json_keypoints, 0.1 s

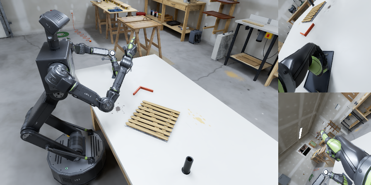R 492 106 440, -27 96 11, 96 25 15, 0, tips 66 94 79, 22 35 64, 5 32 58, -12 29 53, -27 35 68. L 432 384 -1, -3 -5 -100, -33 94 -4, 1, tips 18 -35 106, 19 -59 108, 7 -44 74, -10 -40 66, -21 -39 60. Base. Camera 262 -1163 942, 21 78 -59, 97 -23 4
{"right": {"points": [524.1, -8.5, 426.5, 482.6, 104.0, 438.1, 501.7, 108.9, 441.1], "thumb": [66.4, 94.3, 79.4], "index": [21.7, 34.9, 64.4], "middle": [5.5, 31.6, 57.9], "ring": [-11.8, 28.7, 53.2], "little": [-26.9, 35.1, 67.6]}, "left": {"points": [435.6, 389.6, 118.6, 428.2, 393.6, -1.5, 435.2, 373.5, -0.8], "thumb": [17.7, -35.1, 106.4], "index": [18.5, -58.8, 107.6], "middle": [6.6, -44.0, 73.8], "ring": [-9.7, -39.9, 66.3], "little": [-21.3, -39.1, 59.7]}, "base": [0.0, 0.0, 0.000]}

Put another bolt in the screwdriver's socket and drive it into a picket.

{"right": {"points": [524.1, -8.7, 427.2, 482.4, 103.7, 438.4, 501.8, 108.7, 441.5], "thumb": [64.7, 95.2, 79.4], "index": [21.9, 37.3, 60.5], "middle": [5.4, 35.7, 56.1], "ring": [-11.7, 31.3, 50.5], "little": [-27.1, 35.7, 65.1]}, "left": {"points": [434.4, 389.7, 115.0, 426.9, 393.8, -5.2, 434.0, 373.3, -4.4], "thumb": [17.6, -34.7, 106.8], "index": [18.5, -57.8, 107.7], "ring": [-9.7, -39.9, 66.4], "little": [-21.0, -39.1, 59.0]}}
